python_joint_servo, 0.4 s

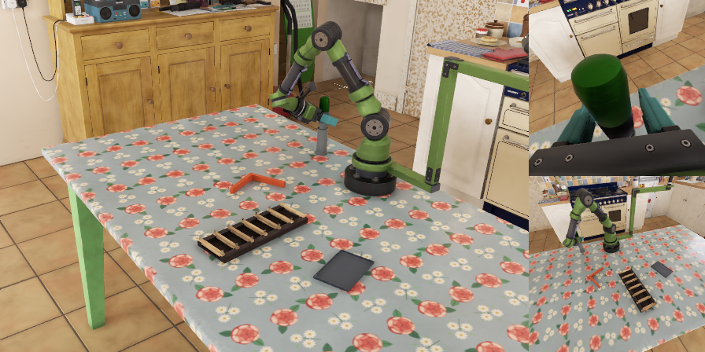R joints 52 30 -19 120 -71 96 -60, -61 -283 134, -87 24 -42, 26 97 0, 62. Camera 1245 1129 814, -53 -73 -43, -82 58 2
arm.servo_j([0.914, 0.520, -0.338, 2.090, -1.232, 1.667, -1.042])
arm.gripper.move(0.062)

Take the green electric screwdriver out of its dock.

arm.servo_j([0.912, 0.519, -0.337, 2.092, -1.231, 1.669, -1.042])
arm.gripper.move(0.024)
